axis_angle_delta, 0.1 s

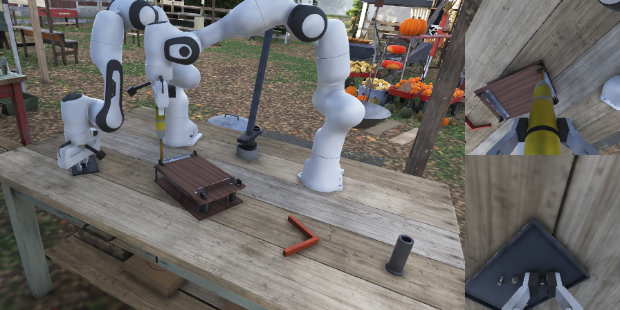R 515 -487 17, 0 0 -100, 98 21 0, 10. L 404 -181 289, 0 1 -100, -72 -70 -1, 34. Camera 1263 511 648, -82 -38 -43, -45 89 8

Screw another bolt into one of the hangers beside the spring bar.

right position: 0.1 -0.2 0.0; rotation: -0.09 -1.00 0.01 0.1
left position: 0.0 0.0 0.1; gripper: 0.0
